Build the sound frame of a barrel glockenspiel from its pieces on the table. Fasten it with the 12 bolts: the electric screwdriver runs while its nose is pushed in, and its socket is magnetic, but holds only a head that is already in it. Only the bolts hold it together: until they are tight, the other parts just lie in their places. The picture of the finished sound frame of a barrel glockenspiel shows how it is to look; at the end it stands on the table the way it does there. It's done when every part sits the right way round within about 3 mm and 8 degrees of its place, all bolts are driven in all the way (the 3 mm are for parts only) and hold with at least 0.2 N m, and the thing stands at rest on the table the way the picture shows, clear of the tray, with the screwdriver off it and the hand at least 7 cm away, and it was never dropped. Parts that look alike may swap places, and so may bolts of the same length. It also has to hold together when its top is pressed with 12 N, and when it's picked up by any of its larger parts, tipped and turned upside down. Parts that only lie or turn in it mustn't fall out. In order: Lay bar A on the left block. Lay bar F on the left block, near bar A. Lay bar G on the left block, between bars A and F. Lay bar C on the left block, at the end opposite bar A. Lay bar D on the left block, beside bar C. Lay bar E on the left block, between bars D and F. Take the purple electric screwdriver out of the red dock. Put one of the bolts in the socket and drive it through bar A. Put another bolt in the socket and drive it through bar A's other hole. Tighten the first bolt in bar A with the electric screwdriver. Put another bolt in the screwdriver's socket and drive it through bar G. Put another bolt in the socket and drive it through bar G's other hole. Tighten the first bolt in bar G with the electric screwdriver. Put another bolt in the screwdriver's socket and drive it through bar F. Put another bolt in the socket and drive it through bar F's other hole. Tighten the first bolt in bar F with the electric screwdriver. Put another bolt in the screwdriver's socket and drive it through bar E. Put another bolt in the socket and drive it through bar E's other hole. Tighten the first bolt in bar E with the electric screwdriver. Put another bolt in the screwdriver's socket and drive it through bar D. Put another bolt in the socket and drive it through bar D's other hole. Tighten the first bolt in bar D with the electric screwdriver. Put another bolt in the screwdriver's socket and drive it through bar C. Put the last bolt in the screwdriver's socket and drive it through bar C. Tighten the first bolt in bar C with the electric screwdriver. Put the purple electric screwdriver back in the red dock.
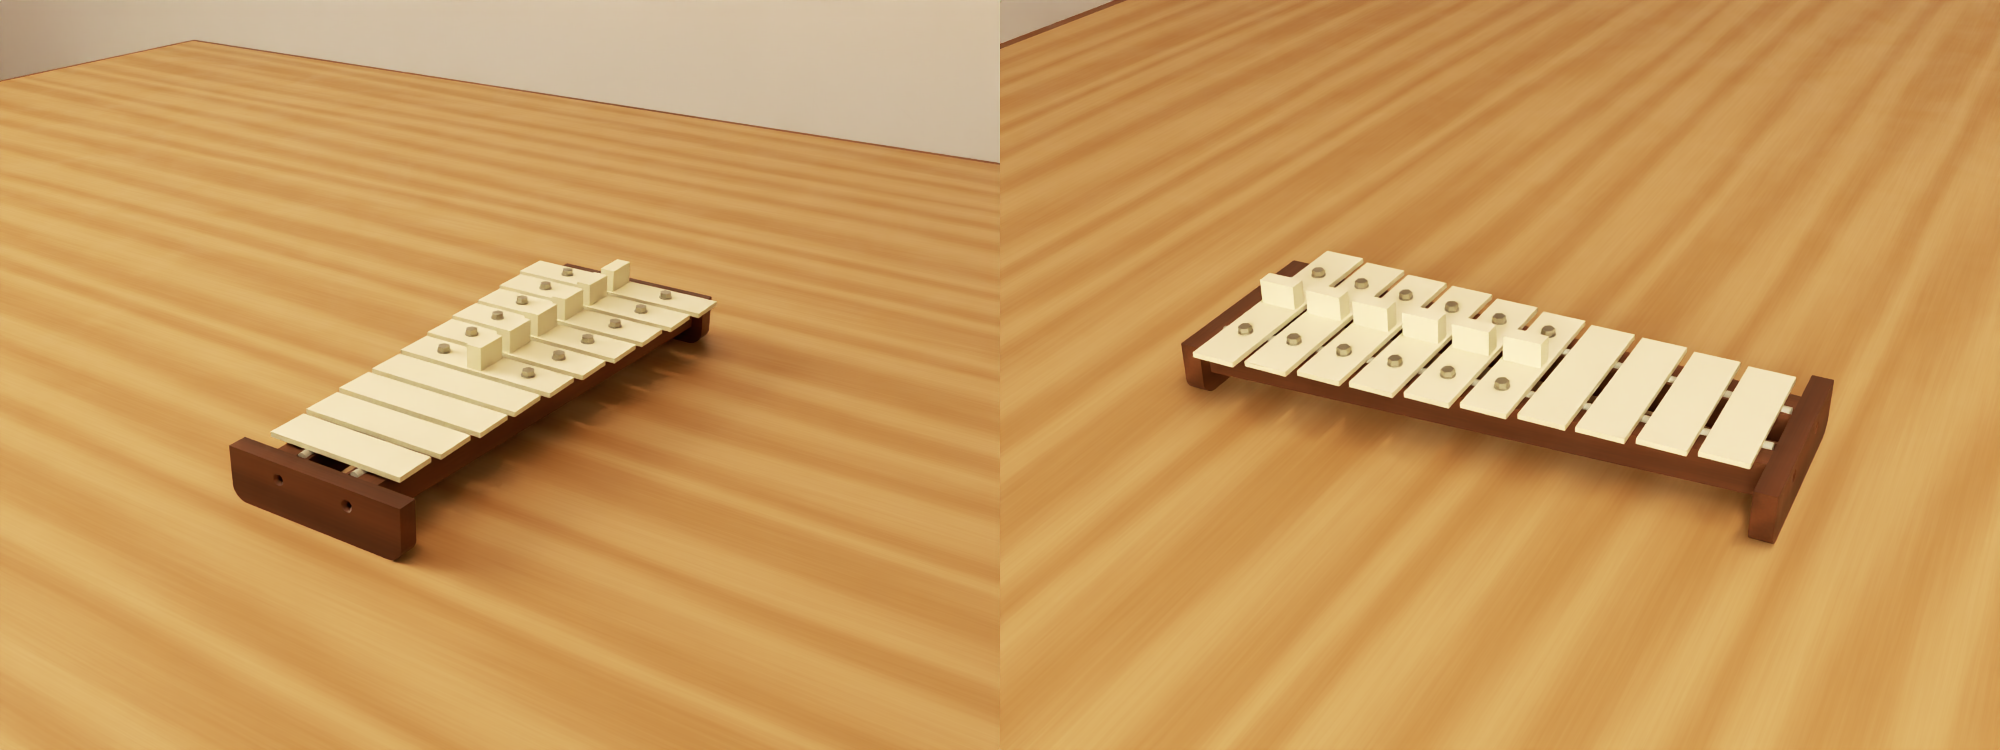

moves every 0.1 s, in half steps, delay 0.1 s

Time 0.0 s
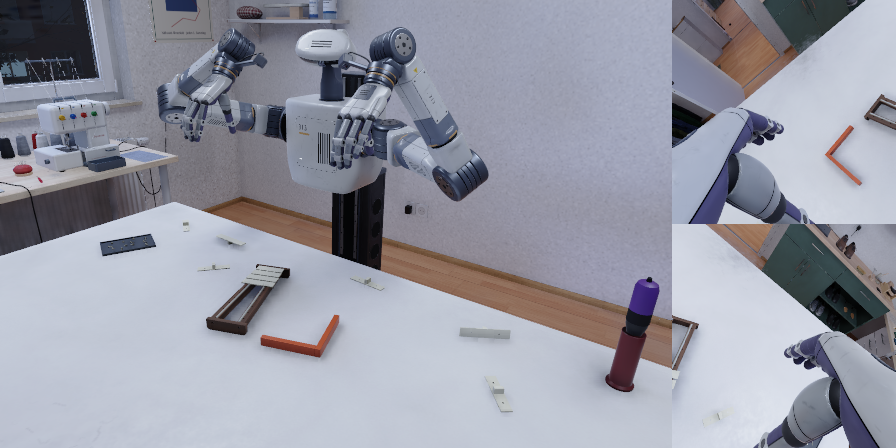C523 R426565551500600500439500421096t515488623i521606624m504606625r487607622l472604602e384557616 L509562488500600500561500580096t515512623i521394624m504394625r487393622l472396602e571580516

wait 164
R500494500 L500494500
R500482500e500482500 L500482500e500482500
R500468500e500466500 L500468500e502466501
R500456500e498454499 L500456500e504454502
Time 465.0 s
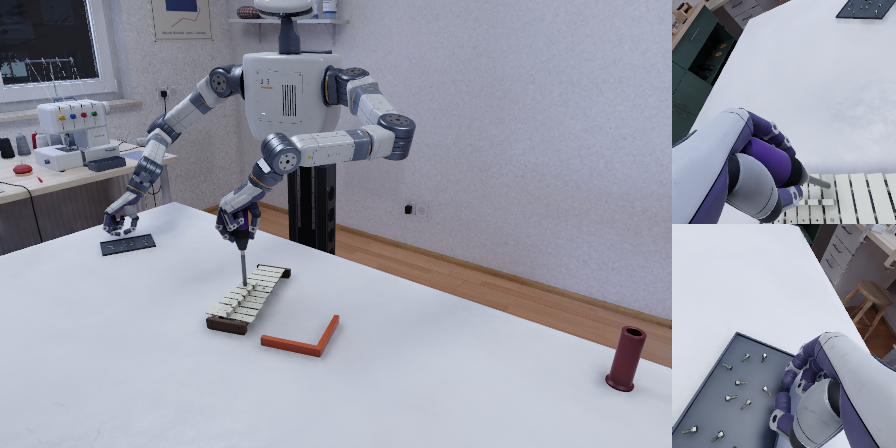C523 R339654594513595471409500459000t517536606i519558608m507544574r490540566l479539560e346594701 L445616513502600502600498509027t514477624i523435625m506435625r490456556l478458551e538567554

L500494500500506500500
L500494500500488500500
L500494500498494499500t501465487
L500494500498512499500
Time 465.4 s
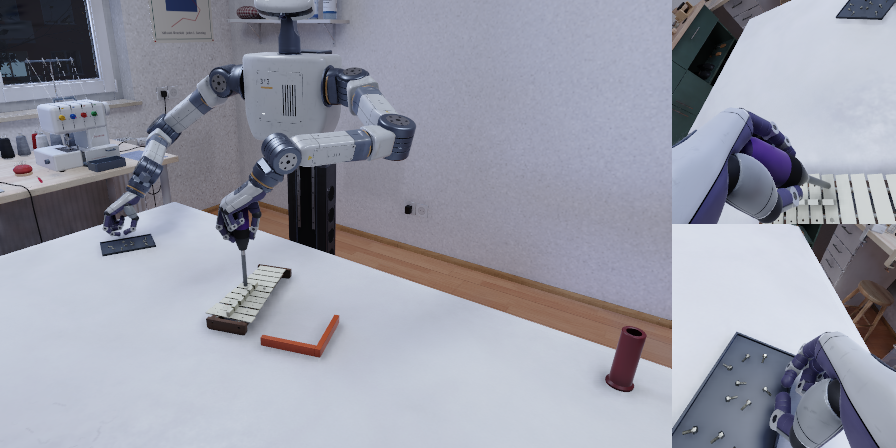C523 R339654594513595471409500459000t517536606i519558608m507544574r490540566l479539560e346594701 L446616513502600502600498509027t513477624i523435625m506435625r490456556l478458551e538567554

L498492499500508500500e495492498
L500492500500492500500
L500492500
L501496503500504500500
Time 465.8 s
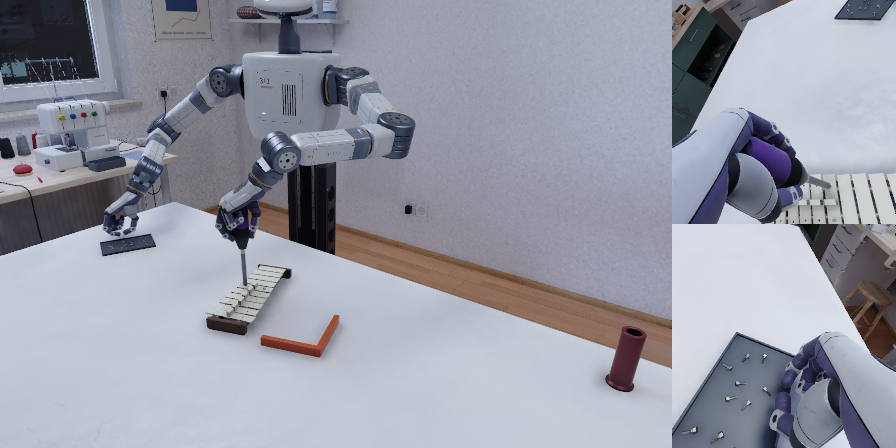C523 R339654594513595471409500459000t517536606i519558608m507544574r490540566l479539560e346594701 L446615513502600502600498509027t513477624i523435625m506435625r490456556l478458551e538566554

L500496500500508500500
hold
Lt502465487
hold
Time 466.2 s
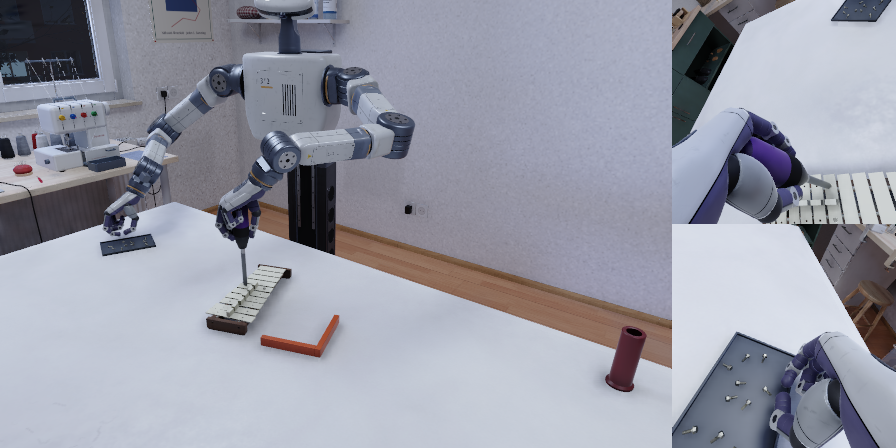C523 R339654594513595471409500459000t517536606i519558608m507544574r490540566l479539560e346594701 L445615512502600502600498505027t513477624i523435625m506435625r490456556l478458551e537566554

hold
hold
hold
hold
L499498502
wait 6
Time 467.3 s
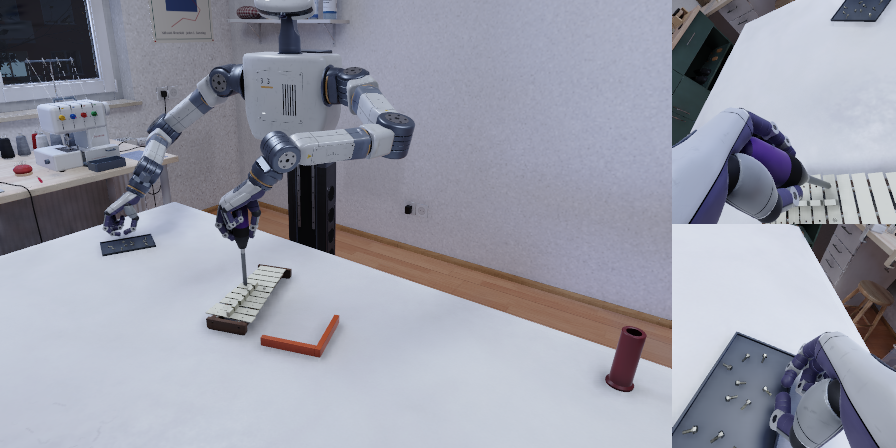C523 R339654594513595471409500459000t517536606i519558608m507544574r490540566l479539560e346594701 L445615513502600502600498505027t513477624i523435625m506435625r490456556l478458551e537566554

Lt503465487
hold
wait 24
L500496500500498500500t503465487
L500492500500492500500
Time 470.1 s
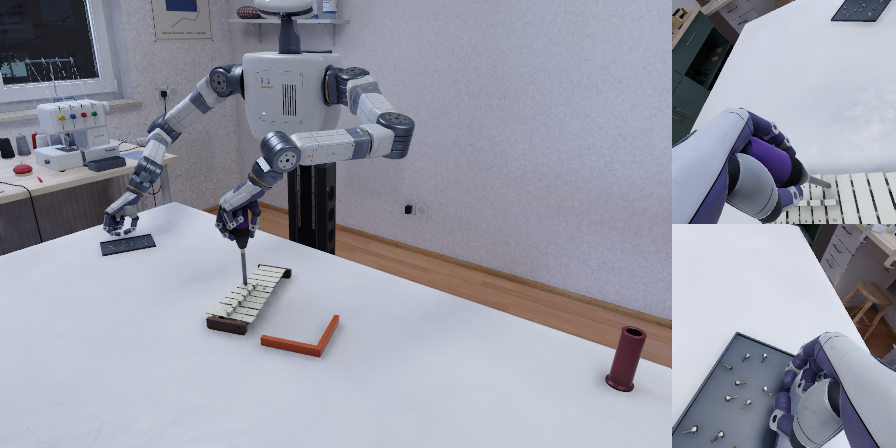C523 R339654594513595471409500459000t517536606i519558608m507544574r490540566l479539560e346594701 L445615513502600502600498505027t514477624i523435625m506435625r490456556l478458551e537566554

L503488499500486500500
L507486499500478500500
L510484498498472499500
L512484499499468502500
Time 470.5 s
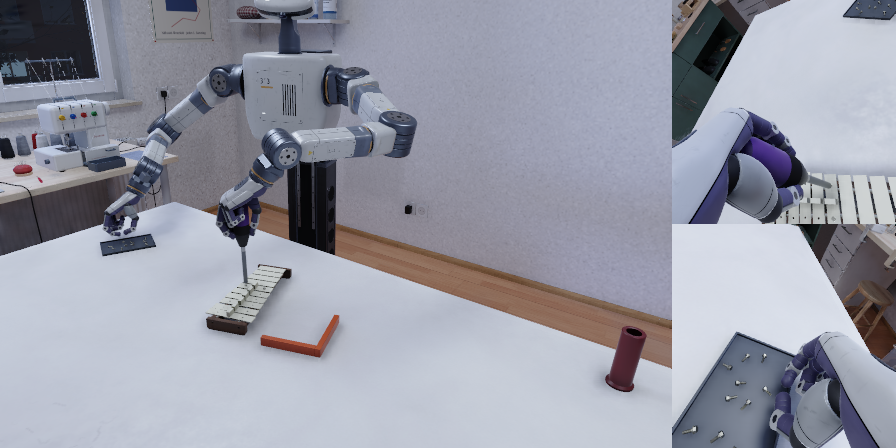C523 R339654594513595471409500459000t517536606i519558608m507544574r490540566l479539560e346594701 L446613512502600503598497518027t514477624i523435625m506435625r490456556l478458551e540565555

L514486497499466502500
L515490496500466500500e523484503
L516490494500464500500
L518490495500464500500
